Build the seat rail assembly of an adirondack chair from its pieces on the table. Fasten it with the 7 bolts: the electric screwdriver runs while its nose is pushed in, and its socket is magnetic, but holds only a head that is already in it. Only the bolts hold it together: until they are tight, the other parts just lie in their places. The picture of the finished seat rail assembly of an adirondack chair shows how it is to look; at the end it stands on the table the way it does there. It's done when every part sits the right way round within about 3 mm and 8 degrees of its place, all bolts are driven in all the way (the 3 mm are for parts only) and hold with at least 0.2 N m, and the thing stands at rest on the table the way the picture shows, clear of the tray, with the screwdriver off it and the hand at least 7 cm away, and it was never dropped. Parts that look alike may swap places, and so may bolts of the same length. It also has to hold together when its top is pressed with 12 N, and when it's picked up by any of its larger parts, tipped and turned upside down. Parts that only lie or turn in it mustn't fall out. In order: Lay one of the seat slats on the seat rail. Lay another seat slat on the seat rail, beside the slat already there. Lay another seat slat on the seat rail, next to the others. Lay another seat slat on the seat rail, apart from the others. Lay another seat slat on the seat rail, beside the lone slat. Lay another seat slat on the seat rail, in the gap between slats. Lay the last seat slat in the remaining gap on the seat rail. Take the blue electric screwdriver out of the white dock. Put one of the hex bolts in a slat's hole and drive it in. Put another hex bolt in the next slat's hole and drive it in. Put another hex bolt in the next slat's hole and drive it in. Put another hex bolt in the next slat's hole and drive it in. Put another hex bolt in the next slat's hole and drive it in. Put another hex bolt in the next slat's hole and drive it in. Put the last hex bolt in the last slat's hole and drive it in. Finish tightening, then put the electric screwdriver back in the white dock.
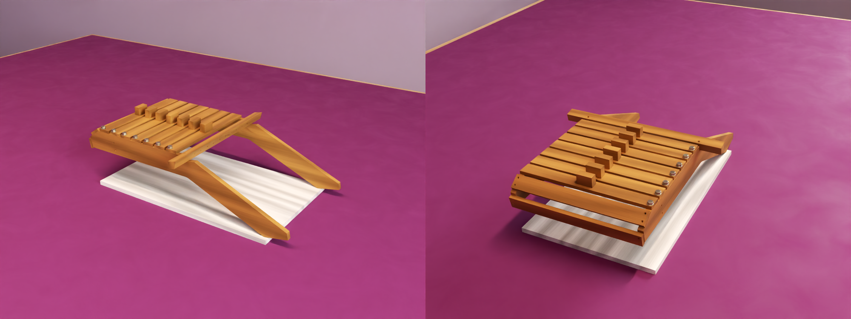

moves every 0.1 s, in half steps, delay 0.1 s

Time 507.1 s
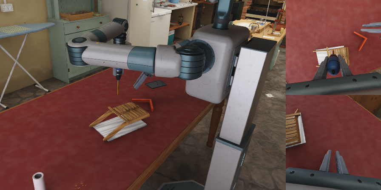C528 R498686635449585490482501598019e608606671 L473638572499600501577500564036e443581493

R574524635501564455500e491478505
R572522628497564455500
R574520624494564456496
R572518623490564457500
R574516624485564457500
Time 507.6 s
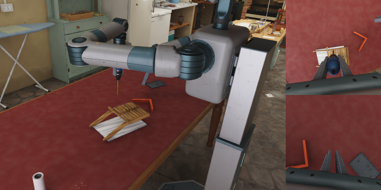C528 R512691663476597506527500596015e609602672 L473637572499600501577500564036e443581493

R573514622482564460500
R572514619479562463500e458496497
R569514616475562466500
R563514609475558468496
R551524595477552473500
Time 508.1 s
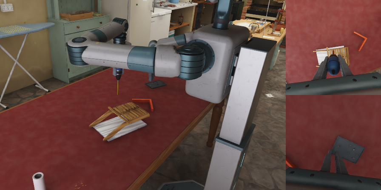C528 R527695689504600495567501575015e604600672 L473637572499600501577500564036e443581493

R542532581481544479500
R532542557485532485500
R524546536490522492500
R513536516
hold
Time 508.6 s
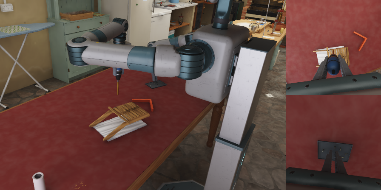C528 R534702703513597479584500554011e590606668 L473638572499600501577500564036e443581493

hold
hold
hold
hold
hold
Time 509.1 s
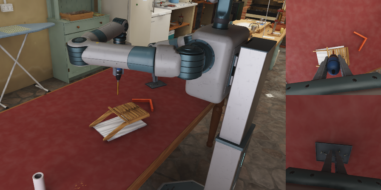C528 R535704703513597479584500554011e588608667 L473637572499600501577500564036e443581493

hold
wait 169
R500488494500492500500
R499478487500482500500
R497474475500462500500
R498478464500442500500
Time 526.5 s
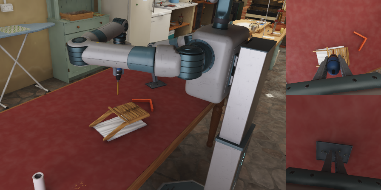C528 R534703703514597480581500558011e589607667 L473638572499600501577500564036e443581493

R496490457500428500500
R496498457500424500500
R498510464502436501500
R498518473500452500500
R499518482500470500500
